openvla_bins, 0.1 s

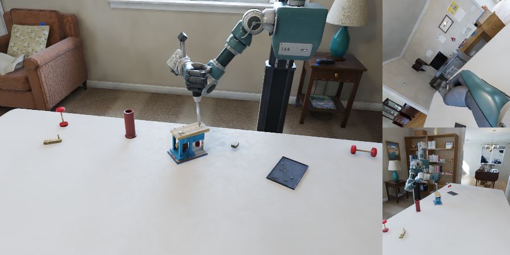R 74 -160 964, 88 26 -41, -48 44 -75, 0, tips 36 65 102, 20 41 65, 5 39 66, -9 33 65, -23 33 65. Base. Camera 662, 1 -86 -51

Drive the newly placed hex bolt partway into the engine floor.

130 129 128 129 126 131 0 128 128 128 128 128 128 128 128 128 128 128 128 128 128 128 128 128 128
